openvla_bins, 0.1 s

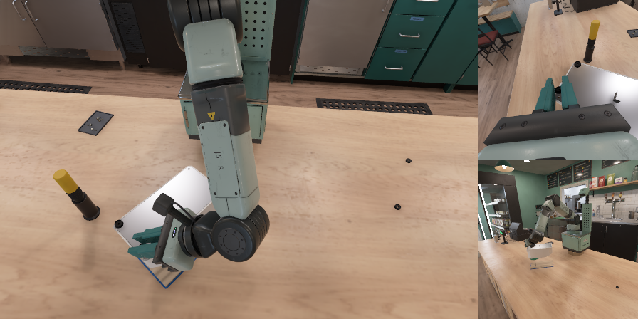R -188 162 540, -86 24 45, 11 -78 62, 17. Camera 756, 1 -63 -78

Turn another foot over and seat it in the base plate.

130 129 128 130 116 137 29
